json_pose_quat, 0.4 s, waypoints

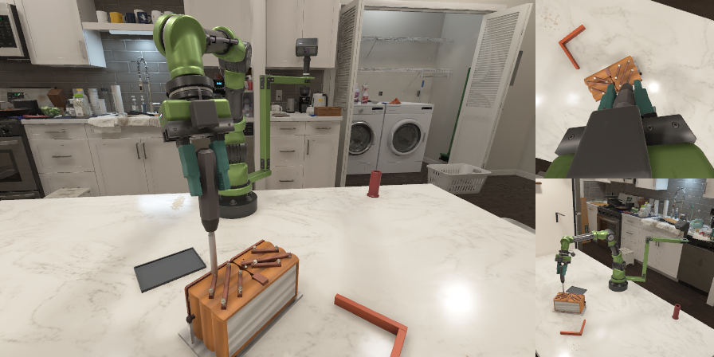R 340 -370 281, 33 -11 -94, -31 -95 0, 33. Camera 634 -599 417, -59 74 -33, 78 62 0
{"arm": {"position": [0.340, -0.370, 0.281], "rotation": [0.027, 0.972, -0.156, 0.174], "gripper": 0.033}}

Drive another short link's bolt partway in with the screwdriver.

{"arm": {"position": [0.340, -0.370, 0.277], "rotation": [0.028, 0.972, -0.156, 0.171], "gripper": 0.023}}
